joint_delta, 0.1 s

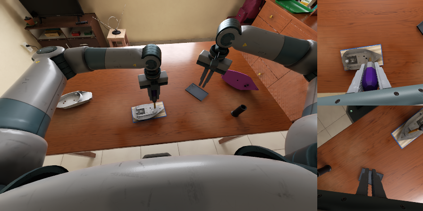R joints 77 55 -77 122 -95 96 -74, 507 -282 219, 0 0 -100, 65 76 0, 9. L joints 79 16 -89 112 -102 92 -77, 486 -17 161, 1 0 -100, 12 -99 0, 29. Torso joints 741. Base. Camera 123 -8 690, 50 -5 -86, -9 -100 0

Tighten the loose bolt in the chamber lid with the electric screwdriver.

R500500500500500500500501 L497501496504491498504490 B500500500
